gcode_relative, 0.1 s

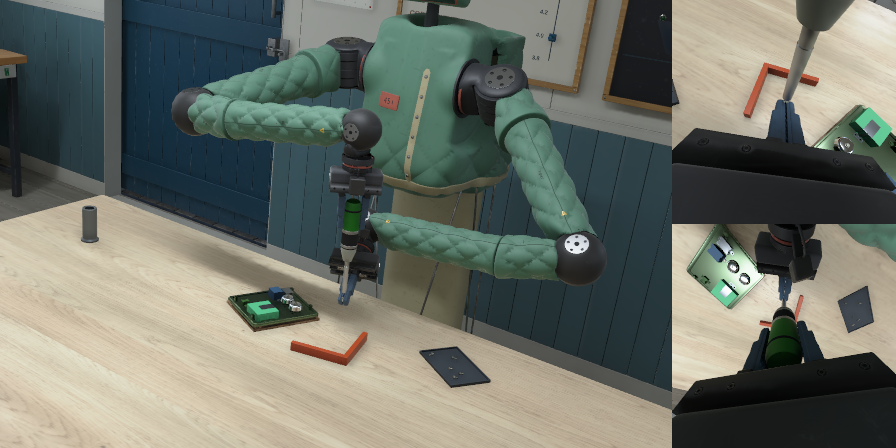R 639 176 272, 1 1 -100, -62 79 0, 36. L 631 173 85, 78 28 -56, 32 -95 -4, 0. Base. Camera 2083 1066 898, -79 -51 -35, -57 82 9

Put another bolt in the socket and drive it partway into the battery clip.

T1 G91 G1 X-0.2 Y0.1 Z0.8 A0.0 B0.0 C0.0 S25.7
T2 G91 G1 X0.5 Y-0.3 Z-1.3 A0.0 B0.0 C0.0 S0.0
